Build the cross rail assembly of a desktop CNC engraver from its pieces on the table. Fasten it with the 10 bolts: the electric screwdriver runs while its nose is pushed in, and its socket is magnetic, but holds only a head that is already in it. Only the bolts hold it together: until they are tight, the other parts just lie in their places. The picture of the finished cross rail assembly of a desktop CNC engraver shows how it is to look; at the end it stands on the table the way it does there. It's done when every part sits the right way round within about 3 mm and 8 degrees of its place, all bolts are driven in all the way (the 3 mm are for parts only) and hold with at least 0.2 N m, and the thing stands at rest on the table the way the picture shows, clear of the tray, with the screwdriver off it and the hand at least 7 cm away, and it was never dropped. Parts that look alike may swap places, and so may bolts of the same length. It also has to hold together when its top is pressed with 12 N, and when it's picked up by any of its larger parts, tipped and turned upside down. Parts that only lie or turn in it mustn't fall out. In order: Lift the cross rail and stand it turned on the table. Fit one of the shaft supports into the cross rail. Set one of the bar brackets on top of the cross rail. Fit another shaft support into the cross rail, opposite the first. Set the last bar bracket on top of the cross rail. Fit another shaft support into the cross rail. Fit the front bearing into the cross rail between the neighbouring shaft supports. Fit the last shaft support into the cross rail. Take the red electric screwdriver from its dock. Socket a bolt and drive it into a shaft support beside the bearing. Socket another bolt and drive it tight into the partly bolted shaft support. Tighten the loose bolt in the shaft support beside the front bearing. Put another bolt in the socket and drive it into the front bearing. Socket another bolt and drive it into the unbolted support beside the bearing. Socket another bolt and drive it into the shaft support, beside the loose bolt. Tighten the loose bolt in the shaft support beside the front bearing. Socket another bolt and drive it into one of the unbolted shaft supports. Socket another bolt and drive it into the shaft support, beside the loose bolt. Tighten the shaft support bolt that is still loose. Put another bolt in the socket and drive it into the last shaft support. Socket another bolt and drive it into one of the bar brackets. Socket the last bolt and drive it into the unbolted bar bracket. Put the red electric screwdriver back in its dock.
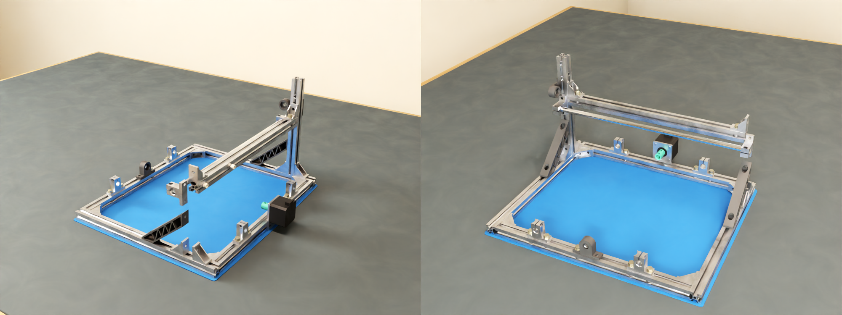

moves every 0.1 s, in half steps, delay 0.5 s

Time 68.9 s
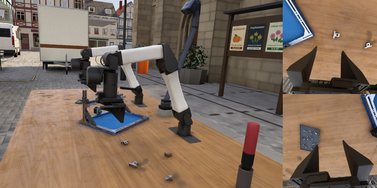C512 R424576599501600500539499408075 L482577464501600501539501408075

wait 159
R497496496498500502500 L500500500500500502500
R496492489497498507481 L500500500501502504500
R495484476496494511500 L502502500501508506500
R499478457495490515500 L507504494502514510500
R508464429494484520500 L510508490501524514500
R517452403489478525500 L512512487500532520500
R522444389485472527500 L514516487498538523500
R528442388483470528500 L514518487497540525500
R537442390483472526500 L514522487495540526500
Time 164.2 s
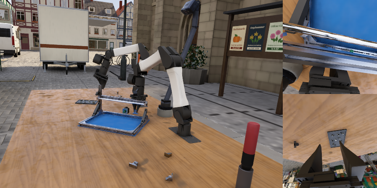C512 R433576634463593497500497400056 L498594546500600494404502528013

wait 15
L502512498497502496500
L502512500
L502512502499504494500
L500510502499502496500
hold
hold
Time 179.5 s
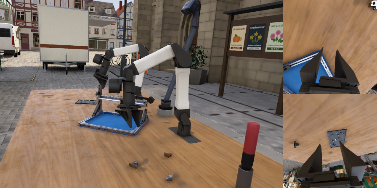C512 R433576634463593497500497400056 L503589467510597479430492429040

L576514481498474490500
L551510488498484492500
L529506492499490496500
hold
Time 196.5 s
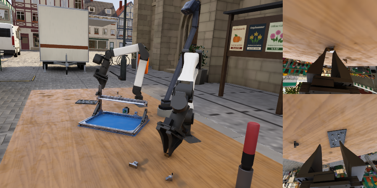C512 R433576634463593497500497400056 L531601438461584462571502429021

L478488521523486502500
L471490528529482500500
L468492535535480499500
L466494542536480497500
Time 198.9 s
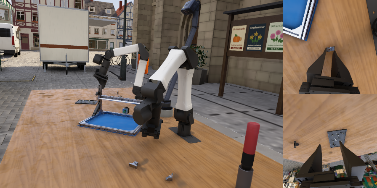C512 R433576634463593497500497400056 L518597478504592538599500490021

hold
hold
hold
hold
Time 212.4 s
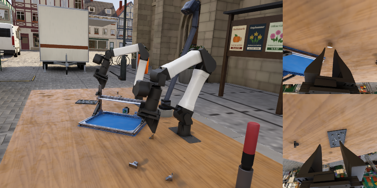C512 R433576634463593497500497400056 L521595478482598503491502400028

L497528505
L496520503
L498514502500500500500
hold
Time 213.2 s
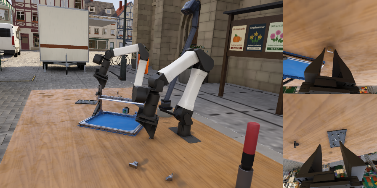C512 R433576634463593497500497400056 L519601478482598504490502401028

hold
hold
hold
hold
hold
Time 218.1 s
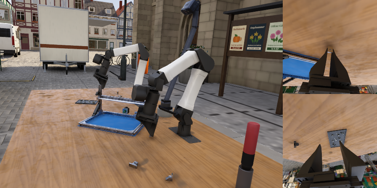C512 R433576634463593497500497400056 L518598479482598504490502401013

L448432578499512504500
L452432583501512504500
L459434592501512504500
L469436600501512504500
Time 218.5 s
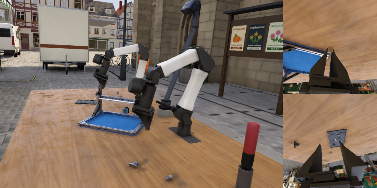C512 R433576634463593497500497400056 L512591484480598504485501401013

L485440605500512500500
L499444608502510498500
L516448611499508494500
L530456608499504494500
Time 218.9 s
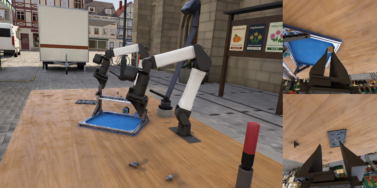C512 R433576634463593497500497400056 L504580498478597506478501402013

L537468601497502495500
L536484585497500495500
L529502562497500495500
L520514539
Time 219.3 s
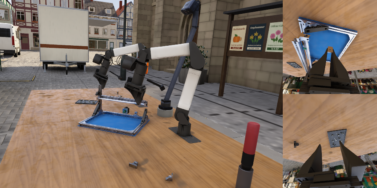C512 R433576634463593497500497400056 L503570517479597508472502404013

L512514520
L506512509498500502500
L504512501498500500500
hold
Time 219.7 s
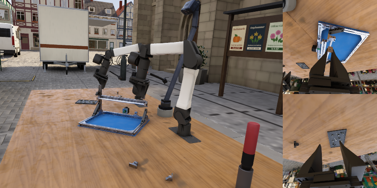C512 R433576633463593497500497400056 L509567532482598508471502404013

hold
hold
hold
hold
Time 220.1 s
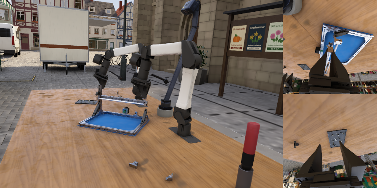C512 R433576634463593497500497400056 L510569534482598508471502404013

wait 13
L500504500
L496508501
L492510502496500501500
hold
hold
hold
hold
hold
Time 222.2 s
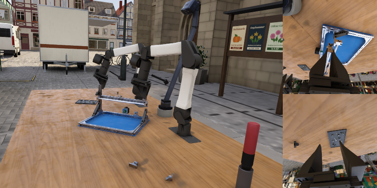C512 R433576634463593497500497400056 L510569534482598507471502404013

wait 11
L496504503
L496506503498500498500
L497508505
L497508505497500496500
L497506505
hold
hold
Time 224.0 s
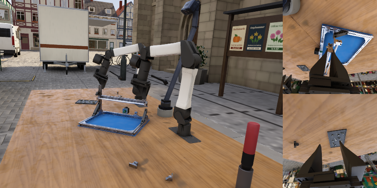C512 R433576634463593497500497400056 L510570534483598506471501404013

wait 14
L497506505500500498519
L499502504500500500500
L499500506
L499498504
hold
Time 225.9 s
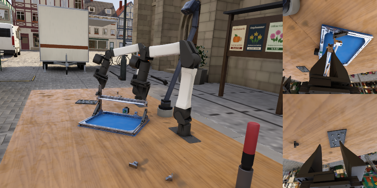C512 R433576634463593497500497400056 L510570534484598505471500404013

hold
hold
hold
hold
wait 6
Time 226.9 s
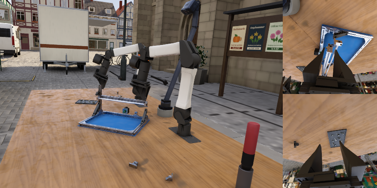C512 R433576634463593497500497400056 L510570534484598505471500404032

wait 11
L499500504500500500468
hold
hold
hold
hold
hold
hold
hold
hold
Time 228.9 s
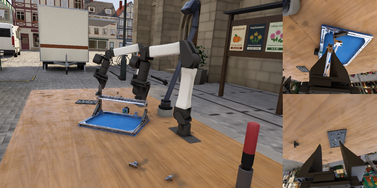C512 R433576634463593497500497400056 L510570534483598505471500404013

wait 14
L499498504
L499492504503500504500
L501488504505500505500
L501486504
hold
hold
L501492504503500504500
hold
hold
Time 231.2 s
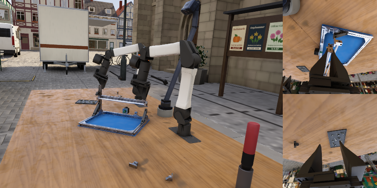C512 R433576634463593497500497400056 L510570534483598506471501404013

hold
hold
hold
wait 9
L500496502500500502500
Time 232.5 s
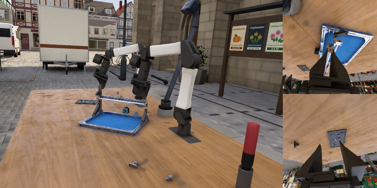C512 R433576634463593497500497400056 L510570534482598506471500404013

L500500500498500500500
hold
L500502500498500498500
hold
hold
L500500500
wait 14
L498500500502500498500
L496500501505500497500
hold
hold
L496502501502500500500
hold
hold
hold
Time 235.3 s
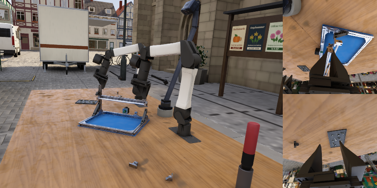C512 R433576634463593497500497400056 L510570534484598508471502404013

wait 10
L498500500500500500500
L500500498498498500500
hold
hold
L500500498498498500500
hold
hold
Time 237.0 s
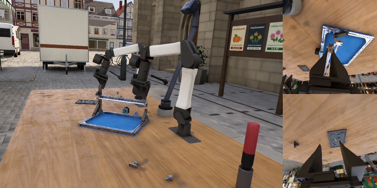C512 R433576634463593497500497400056 L510570534484598508471503404013

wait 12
L500502500
L498506502498500498500
L497510505497500496500
L495512505
L495510505497500496500
hold
hold
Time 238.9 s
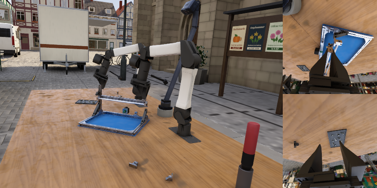C512 R433576634463593497500497400056 L510570534484598507472502404013

hold
hold
hold
hold
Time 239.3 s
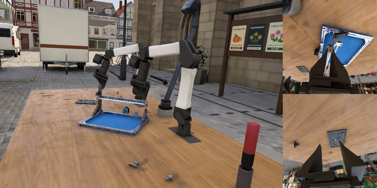C512 R433576634463593497500497400056 L510570534485599506472502404013

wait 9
L497506505500500500519
L496504503
L496500503
hold
hold
hold
hold
hold
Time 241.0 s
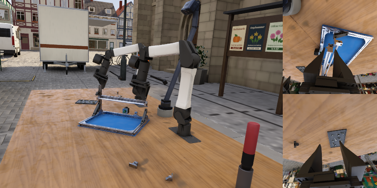C512 R433576634463593497500497400056 L509570534485599506472502404032

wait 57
L496498503
L496496503
L499488504500500502500
L501478504502500502500
L502468502
L506460499500500502500
L503458495498498502500
L494466489498492502500
L479476486498486502500
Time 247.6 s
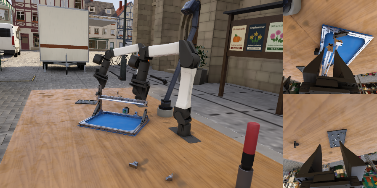C512 R433576634463593497500497400056 L509569534485599506472502404032

L463488481499480504500
L447498472499474504500
L437506462497468507500
L429510453497462507500
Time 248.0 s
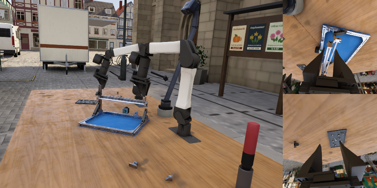C512 R433576634463593497500497400056 L510564533484599505473501404032

L424510446498458509500
L420512439498454509500
L421514432496454509500
L424518426496454509500
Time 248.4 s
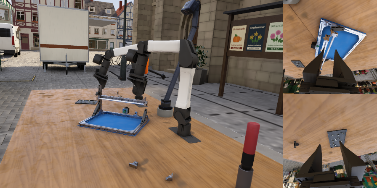C512 R433576634463593497500497400056 L503563529482598503486500401032

L426524419496454509500
L432528414495454507500
L440534406495454505500
L450536402493454506500
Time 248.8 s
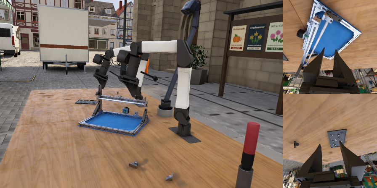C512 R433576634463593497500497400056 L491565520478598496511498401032

L455534399493454506500
L463536397493454506500
L470540390495454503500
L475544385495454503500
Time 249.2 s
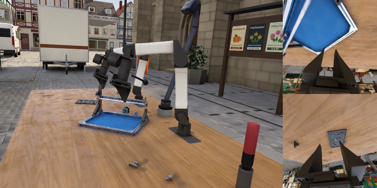C512 R433576634463593497500497400056 L480570506477597487537496407032

L480546382495454503500
L488544382493454504500
L496542380493454504500
L504540379493454504508
